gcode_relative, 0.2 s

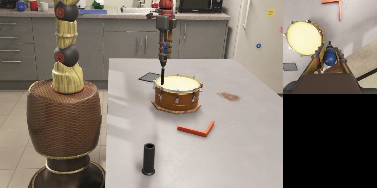R 495 -242 302, 0 -1 -100, -57 -82 0, 30. Base. Camera 264 -1623 694, 9 92 -39, 100 -8 3

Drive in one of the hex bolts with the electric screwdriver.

G91 G1 X8.2 Y32.4 Z-5.4 A0.0 B0.0 C0.0 S0.6
